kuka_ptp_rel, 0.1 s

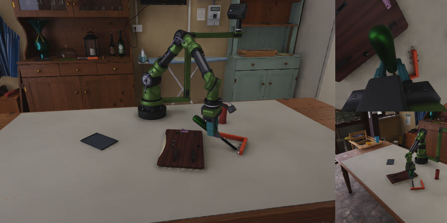R joints -45 39 -27 90 9 71 119, 402 233 69, -10 10 -99, -75 65 14, 32. Camera 1257 -93 507, -92 14 -36, 15 99 0

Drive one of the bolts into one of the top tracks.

PTP_REL {A1 -0.01, A2 0.11, A3 0.01, A4 -0.23, A5 -0.04, A6 0.14, A7 0.05}
GRIP(22.5)
